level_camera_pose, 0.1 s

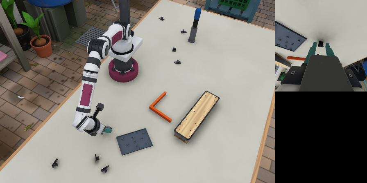R -143 973 566, 25 88 40, -84 0 54, 32. Camera 1764, 0 78 63, 100 -1 0
R464743391525588540416500554032

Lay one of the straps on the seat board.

R465744392
